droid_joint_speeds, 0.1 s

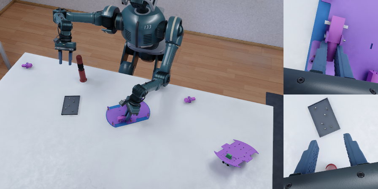R joints 105 74 -80 114 86 -83 33, 479 -331 230, 52 7 -85, 13 -99 0, 46. L joints 49 -3 -12 73 23 -103 -35, 602 80 22, 22 -30 -93, -82 -58 -1, 14. Torso joints 254. Base. Camera 1578 466 1378, -64 -19 -74, -29 96 0

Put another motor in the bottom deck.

[0.00, 0.00, 0.00, 0.00, 0.00, 0.00, 0.00, 0.59, 0.01, 0.02, 0.01, -0.02, 0.02, 0.01, -0.03, 1.00, 0.000, 0.000, 0.000, 0.00]
